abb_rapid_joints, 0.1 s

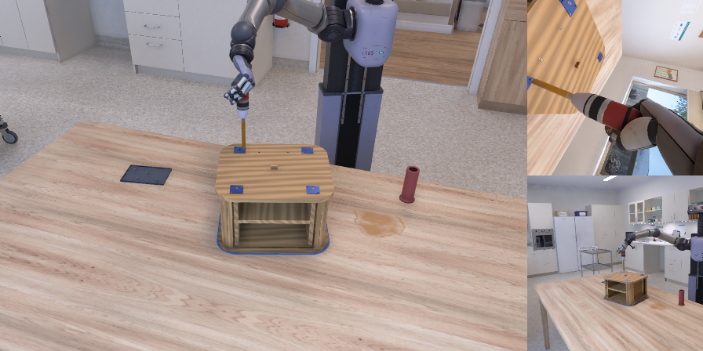R joints 147 57 11 61 -37 -25 -82, 602 -553 365, 43 -63 -65, 82 58 -1, 0, tips 16 43 100, 17 47 106, 4 36 100, -11 40 102. Torso joints 782. Base. Camera 1776 -608 912, -82 10 -56, 12 99 1
MoveAbsJ [147.0,56.5,10.6,61.3,-36.9,-24.8,-82.0], vmax, fine, tool0;
g_MoveTo 0.0;
Set_thumb [15.6,43.3,99.7];
Set_index [17.3,46.7,105.6];
Set_middle [4.4,35.9,99.6];
Set_ring [-10.6,40.2,102.4];
Set_torso [782.3];
Set_base [0.0,0.0,0.0];

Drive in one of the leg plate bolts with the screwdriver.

MoveAbsJ [147.7,56.9,10.1,62.2,-37.1,-24.2,-81.9], vmax, fine, tool0;
Set_thumb [23.0,66.8,84.2];
Set_index [16.3,16.8,88.5];
Set_middle [4.4,35.6,99.4];
Set_ring [-10.6,40.1,102.4];
Set_base [-0.1,0.2,0.0];
